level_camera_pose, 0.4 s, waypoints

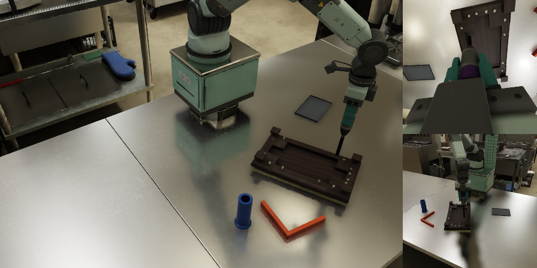R 426 667 852, 0 100 0, -49 0 -87, 33. Camera 882, 0 65 76, 100 0 0
R606667463500600500451500413033

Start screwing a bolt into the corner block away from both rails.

R580666482500600502451501413000
